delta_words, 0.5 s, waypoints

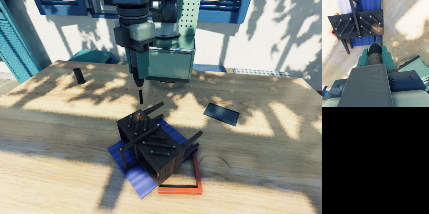R -59 204 383, 0 100 0, -70 0 71, 32. Camera 502, 1 66 75, 100 -1 0

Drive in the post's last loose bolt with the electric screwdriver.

R right 51 down 19 near 50 cw 4 close 10
